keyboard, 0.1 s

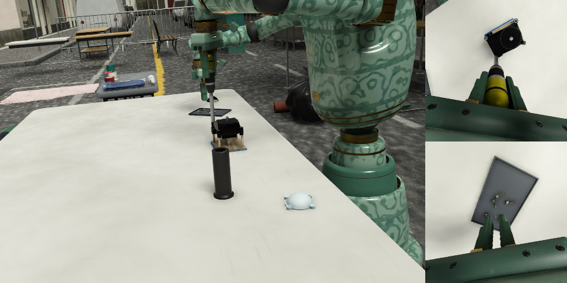R -62 364 1723, 0 100 0, 18 0 -98, 12. L -26 205 1318, -1 100 0, -52 -1 -86, 31. Base. Camera 428, -2 31 95, 100 8 0

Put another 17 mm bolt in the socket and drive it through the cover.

L> x10
